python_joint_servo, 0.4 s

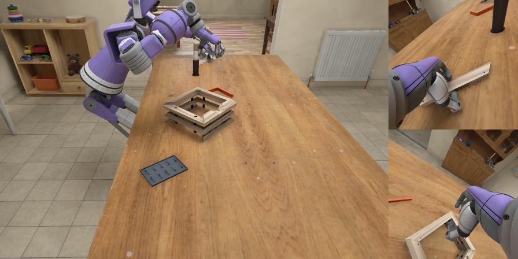R joints 134 77 -66 121 -101 94 -130, 471 -320 273, 0 0 -100, 99 -17 0, 26, tips 16 18 106, 16 75 107, 6 44 74, -10 40 66. L joints 93 72 -69 64 123 -69 -63, 501 440 -4, -16 -12 -98, -68 73 2, 26, tips 16 -18 107, 16 -75 107, 7 -44 74, -10 -40 66. Torso joints 299. Base. Camera 375 -1429 638, 2 83 -56, 100 -2 1
right.servo_j([2.331, 1.352, -1.157, 2.121, -1.762, 1.640, -2.261])
right.gripper.move(0.026)
right.move_thumb(0.016, 0.018, 0.106)
right.move_index(0.016, 0.075, 0.107)
right.move_middle(0.006, 0.044, 0.074)
right.move_ring(-0.010, 0.040, 0.066)
left.servo_j([1.622, 1.250, -1.199, 1.124, 2.147, -1.200, -1.101])
left.gripper.move(0.026)
left.move_thumb(0.016, -0.018, 0.107)
left.move_index(0.016, -0.075, 0.107)
left.move_middle(0.007, -0.044, 0.074)
left.move_ring(-0.010, -0.040, 0.066)
torso.move(0.299)
base.move(0.000, 0.000, 0.000)

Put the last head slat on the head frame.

right.servo_j([2.330, 1.351, -1.158, 2.120, -1.763, 1.639, -2.260])
right.move_ring(-0.010, 0.041, 0.065)
left.servo_j([1.618, 1.247, -1.200, 1.120, 2.147, -1.196, -1.105])
left.gripper.move(0.015)
left.move_thumb(0.017, -0.028, 0.107)
left.move_index(0.017, -0.066, 0.108)
left.move_middle(0.006, -0.044, 0.075)
left.move_ring(-0.010, -0.040, 0.065)
